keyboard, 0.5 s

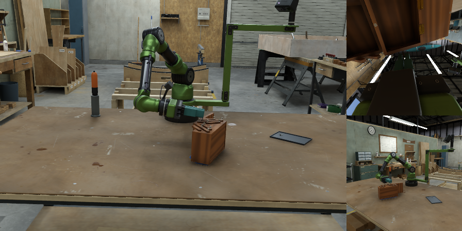R 110 328 1253, 99 12 -8, 9 0 100, 6. Camera 473, 1 26 97, 100 -3 0

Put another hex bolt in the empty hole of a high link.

> f2 x6
